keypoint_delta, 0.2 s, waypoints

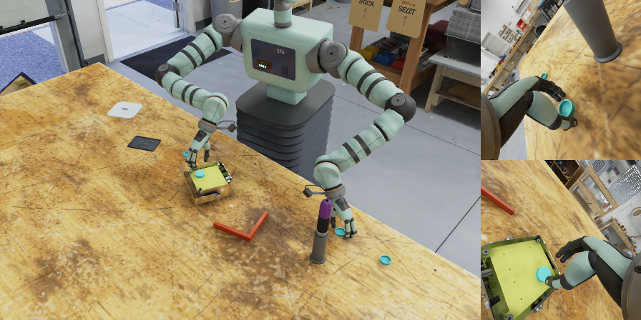R -140 919 1176, 0 100 -2, -68 -1 -73, 39, tips 13 13 104, 20 66 106, 6 65 105. L 312 1013 949, 1 100 -1, -59 2 81, 44, tips 13 -11 105, 20 -67 106, 5 -68 105. Base. Camera 1026, 0 61 79, 100 0 0

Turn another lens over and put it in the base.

R500500500503500503497500497t500500500i500501500m500501499 L500500501507500489491500509t500494500i500506500m500506500 B500501500
